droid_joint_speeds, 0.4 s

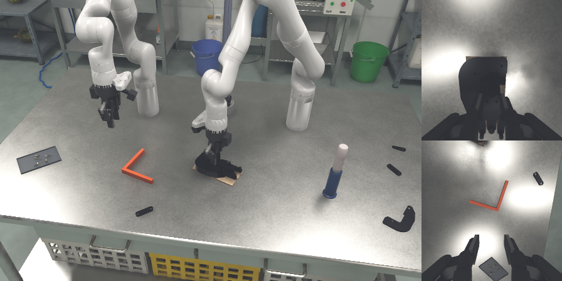R joints -22 16 -28 106 8 61 80, 431 -323 231, 1 0 -100, 100 -1 1, 43. L joints 44 38 1 106 -1 36 70, 382 22 59, 0 0 -100, -93 38 0, 28. Camera 1390 157 978, -76 -12 -64, -15 99 0

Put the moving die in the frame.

[0.00, 0.00, 0.00, 0.00, 0.00, 0.00, 0.00, 0.50, 0.00, 0.00, 0.00, 0.00, 0.00, 0.00, 0.00, 0.50]
